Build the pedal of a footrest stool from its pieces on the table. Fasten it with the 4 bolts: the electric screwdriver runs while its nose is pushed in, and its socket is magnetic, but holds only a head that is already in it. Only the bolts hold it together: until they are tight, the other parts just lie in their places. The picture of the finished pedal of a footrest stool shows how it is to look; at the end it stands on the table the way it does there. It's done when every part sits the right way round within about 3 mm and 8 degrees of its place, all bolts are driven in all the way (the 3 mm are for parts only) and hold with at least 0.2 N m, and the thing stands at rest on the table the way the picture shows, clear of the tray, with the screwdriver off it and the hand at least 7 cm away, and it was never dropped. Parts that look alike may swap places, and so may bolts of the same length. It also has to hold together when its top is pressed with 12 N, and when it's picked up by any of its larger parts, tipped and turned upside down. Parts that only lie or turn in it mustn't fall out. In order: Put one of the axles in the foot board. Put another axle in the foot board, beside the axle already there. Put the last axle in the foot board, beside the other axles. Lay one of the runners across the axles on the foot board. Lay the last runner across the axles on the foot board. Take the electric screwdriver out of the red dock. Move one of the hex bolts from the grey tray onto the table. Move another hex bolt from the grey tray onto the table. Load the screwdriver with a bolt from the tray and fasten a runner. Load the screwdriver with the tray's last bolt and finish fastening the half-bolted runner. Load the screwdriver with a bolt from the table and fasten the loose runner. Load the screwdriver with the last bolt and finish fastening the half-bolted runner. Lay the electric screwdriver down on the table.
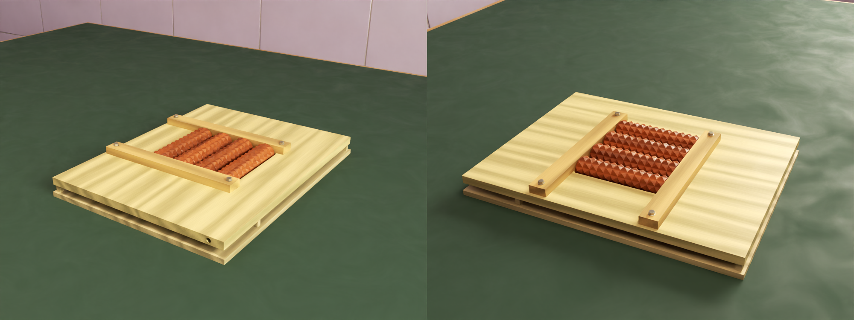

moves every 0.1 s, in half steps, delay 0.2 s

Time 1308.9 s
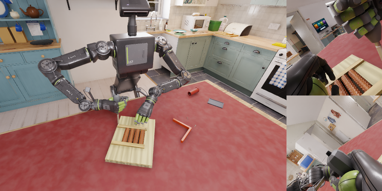C536 R479616402576498566565495424000t516549621i517560623m506543578r490538574l478535571e372583423 L496648382469589467530542586003t517466607i518440608m506456574r490460566l479461559e578616467

hold
hold
hold
hold
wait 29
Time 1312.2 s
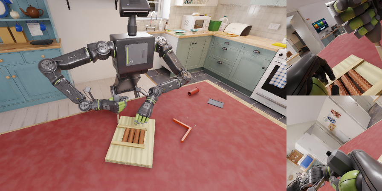C536 R479616402576498566565495424000t516549621i517560623m506543578r490538574l478535571e372583423 L496648382469589467530542586003t517466607i518440608m506456574r490460566l479461559e578616467

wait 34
R500498502
R500492502
R500488502
R502488500
hold
